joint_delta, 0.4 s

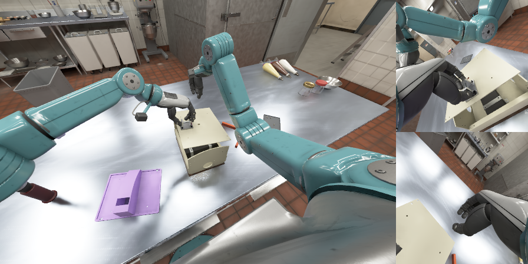R joints 58 16 -9 97 17 -106 11, 609 -262 244, 0 0 -100, 100 -1 0, 25, tips 15 27 124, 21 67 125, 4 67 125. L joints 94 1 -86 65 113 -51 -41, 501 -159 216, -2 -20 -98, 8 98 -20, 21, tips 15 -26 124, 21 -71 126, 5 -54 120. Torso joints 268. Base. Head -27 48. Camera 154 -36 561, 59 -30 -75, -45 -89 0

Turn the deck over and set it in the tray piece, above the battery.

R501500500500500499500501t500500500m500500500 L525578466658448628603485t506466486i498535484m500499501 B500500500 E500499
